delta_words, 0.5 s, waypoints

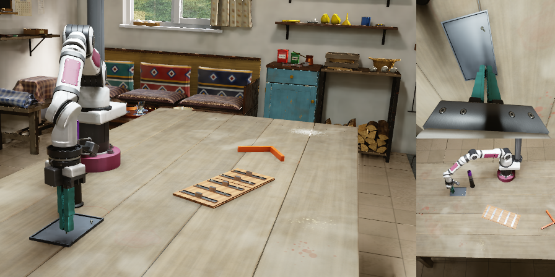R -282 449 972, 0 100 0, 83 0 -56, 5. Camera 1242, 1 25 97, 100 -4 0

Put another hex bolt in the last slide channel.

R right 57 up 34 away 50 tipaway 1 ccw 41 close 5
